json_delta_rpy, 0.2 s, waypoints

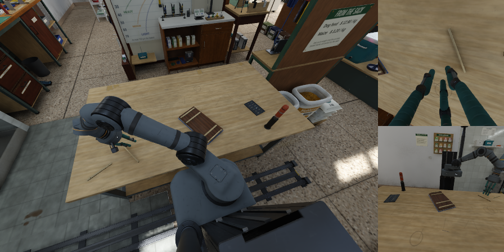R 464 396 87, 17 -27 -95, -75 58 -30, 34. Base. Camera 8 148 802, 54 -16 -83, -29 -96 0

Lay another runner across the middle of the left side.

{"arm": {"position": {"x": -33.2, "y": 29.5, "z": -7.0}, "rotation": {"roll": -0.1, "pitch": -6.3, "yaw": -11.8}}}
